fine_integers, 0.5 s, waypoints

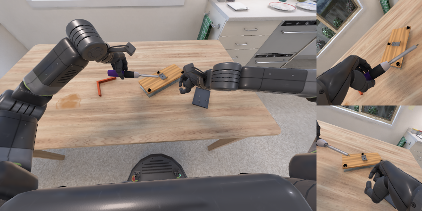R 437 -129 172, 5 38 -93, 100 -8 2, 1, tips 17 35 106, 18 59 107, 7 43 74, -10 40 66, -21 39 60. L 505 132 216, 0 0 -100, -99 12 0, 23, tips 15 -27 124, 21 -65 125, 4 -65 125, -12 -66 122, -28 -63 109. Base. Head -3 53. Camera 107 -5 558, 53 -4 -85, -6 -100 0
43701,-12881,17234,-21020,-19387,-4289,70,1741,3530,10621,1832,5868,10734,660,4334,7398,-987,4034,6588,-2083,3918,5953,50536,13224,21646,-20828,23518,102,2334,1474,-2703,12441,2120,-6546,12492,402,-6528,12528,-1198,-6584,12170,-2764,-6280,10855,0,0,0,-590,9224

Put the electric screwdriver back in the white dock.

43704,-12931,17220,-21134,-19269,-4207,0,1749,3524,10615,1830,5876,10731,660,4333,7407,-987,4032,6598,-2067,3921,5961,50569,13145,21774,-20825,23523,88,867,1474,-5603,11341,2108,-5059,11991,400,-5792,12202,-1253,-6270,11998,-2755,-6092,10883,3950,14677,7,-634,9225
